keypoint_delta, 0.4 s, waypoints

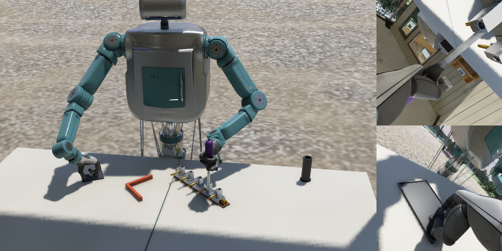R -460 1076 1720, 4 100 3, 79 -5 61, 4, tips 17 33 106, 18 61 108, 6 43 74. L 97 897 1499, 46 0 -89, 88 11 46, 0, tips 35 -64 103, 20 -37 68, 6 -37 67. Base. Camera 1841, -1 43 90, 100 2 0

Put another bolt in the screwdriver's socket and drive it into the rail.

R496504507495500497502500502t500500500i500500500m500500500 L500499500500501500500501500t499498499i501492489m501491489 B500500500
